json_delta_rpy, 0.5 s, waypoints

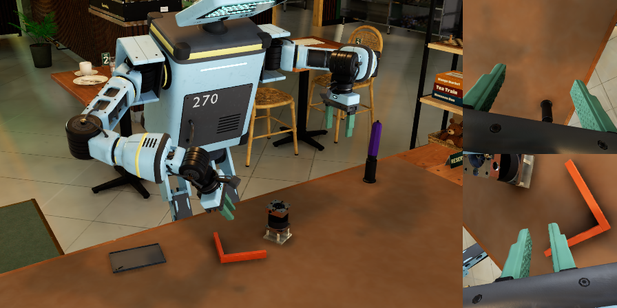R 463 -175 128, -4 52 -85, 72 -58 -39, 22. L 438 237 287, 0 0 -100, -100 0 0, 80. Camera 1559 -826 870, -78 47 -40, 52 86 -1

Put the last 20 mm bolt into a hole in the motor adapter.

{"right": {"position": {"x": -21.5, "y": -83.0, "z": -14.5}, "rotation": {"roll": -11.2, "pitch": 12.0, "yaw": -27.6}}}
